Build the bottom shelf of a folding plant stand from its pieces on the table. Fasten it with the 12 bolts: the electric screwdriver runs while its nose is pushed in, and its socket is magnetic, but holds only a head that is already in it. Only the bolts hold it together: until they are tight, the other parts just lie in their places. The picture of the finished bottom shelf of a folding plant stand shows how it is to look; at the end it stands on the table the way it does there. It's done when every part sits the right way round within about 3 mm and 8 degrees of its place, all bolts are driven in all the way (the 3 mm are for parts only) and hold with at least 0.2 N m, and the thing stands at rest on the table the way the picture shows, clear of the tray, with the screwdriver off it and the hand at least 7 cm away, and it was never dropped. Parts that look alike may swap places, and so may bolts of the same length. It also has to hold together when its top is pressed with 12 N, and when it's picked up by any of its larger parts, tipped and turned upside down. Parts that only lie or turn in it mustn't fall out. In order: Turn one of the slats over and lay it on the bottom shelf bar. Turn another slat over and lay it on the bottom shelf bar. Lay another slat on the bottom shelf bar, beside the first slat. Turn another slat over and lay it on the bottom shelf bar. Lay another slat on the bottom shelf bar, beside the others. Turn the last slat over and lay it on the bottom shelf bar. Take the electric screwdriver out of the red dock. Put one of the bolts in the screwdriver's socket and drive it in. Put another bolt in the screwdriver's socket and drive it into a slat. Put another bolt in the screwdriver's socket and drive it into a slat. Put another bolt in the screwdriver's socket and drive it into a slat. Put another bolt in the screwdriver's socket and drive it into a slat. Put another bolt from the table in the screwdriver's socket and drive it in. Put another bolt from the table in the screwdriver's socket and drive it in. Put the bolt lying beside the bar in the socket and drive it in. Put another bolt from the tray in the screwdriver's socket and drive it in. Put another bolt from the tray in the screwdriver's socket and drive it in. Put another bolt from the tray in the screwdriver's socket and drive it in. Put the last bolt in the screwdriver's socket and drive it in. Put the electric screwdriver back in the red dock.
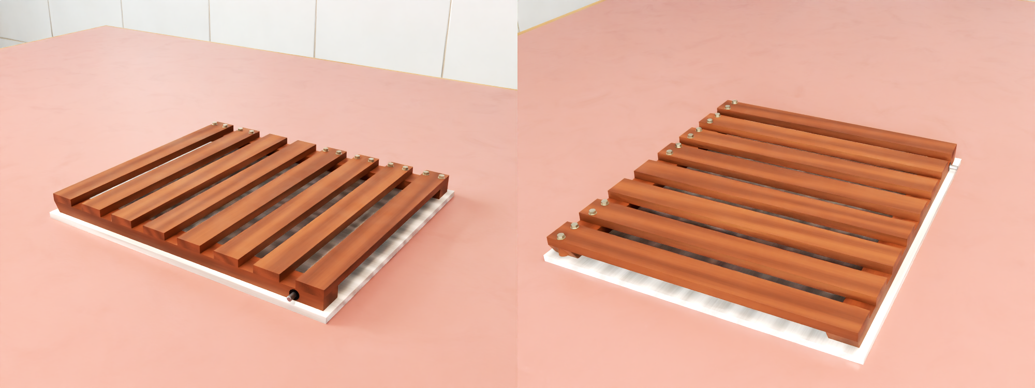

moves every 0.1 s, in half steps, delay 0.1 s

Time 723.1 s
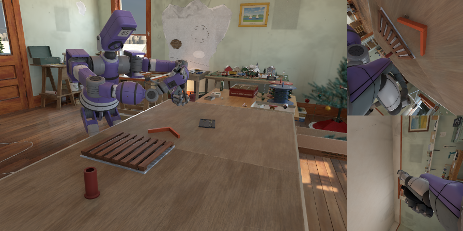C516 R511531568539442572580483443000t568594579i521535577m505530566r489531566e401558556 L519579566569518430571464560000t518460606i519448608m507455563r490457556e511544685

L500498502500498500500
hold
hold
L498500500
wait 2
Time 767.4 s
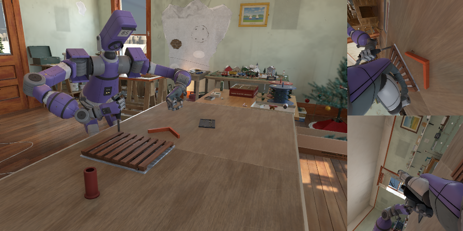C516 R437572555552473581582492444000t568594579i521535578m505530566r489531565e329555545 L506590572536546419593471524000t518459607i519447608m507455563r490457556e508559688

hold
hold
L500502498500500500500
hold
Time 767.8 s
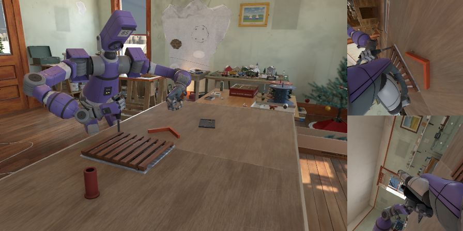C516 R437572555552473581582492444000t568594579i521535578m505530566r489531565e329556545 L506590571535546418593471523000t518459607i519447608m507455563r490457556e508559687

R498510498
L500500500
R498510498
hold
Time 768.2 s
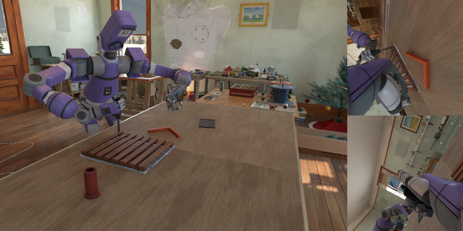C516 R437572555552473581582492444000t568594579i521535578m505530566r489531565e329556545 L506590571535546418593471523000t518459607i519447608m507455563r490457556e508559687

hold
hold
hold
hold
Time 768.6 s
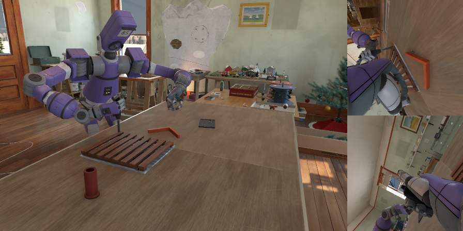C516 R437572555552473581582492444000t567594579i521534577m505530566r489531565e329556545 L506590571535546418593471523000t518459607i519447608m507455563r490457556e508559687

Rr500501498
Rm500501497
hold
hold
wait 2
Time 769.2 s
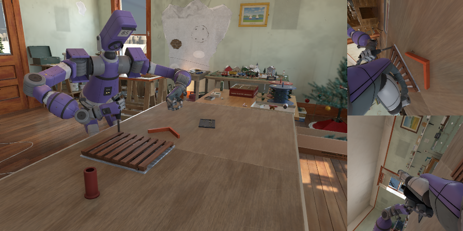C516 R437572555552473581582492444000t568595579i521535578m505530566r489530565e329556545 L506590571535546418593471523000t518459607i519447608m507455563r490457556e508559687

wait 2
R498506498502498502500
R498504498
R498502500502496500500
R498500500502496500500
hold
